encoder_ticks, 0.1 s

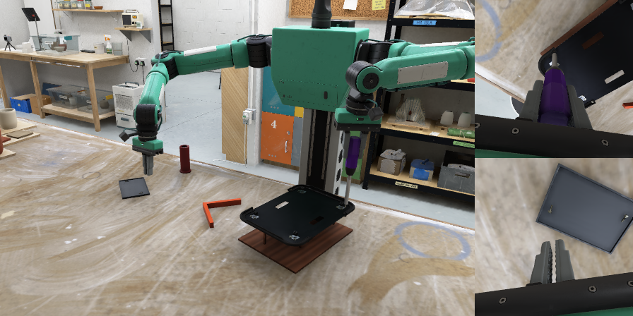R joints 73 60 -92 91 -102 68 38, 612 -408 75, 10 2 -99, -8 -100 -3, 6. L joints 106 55 -107 109 -80 84 79, 544 288 268, -4 -2 -100, 46 -89 0, 29. Torso joints 656. Base. Camera 1539 510 650, -80 -47 -38, -51 86 1
2878,2730,1005,3085,891,2822,2481,6,3257,2678,826,3286,1139,3000,2944,29,656,0,0,2048

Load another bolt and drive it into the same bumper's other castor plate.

2873,2723,1014,2981,976,2888,2518,8,3271,2681,809,3287,1144,2994,2939,0,654,0,0,2048
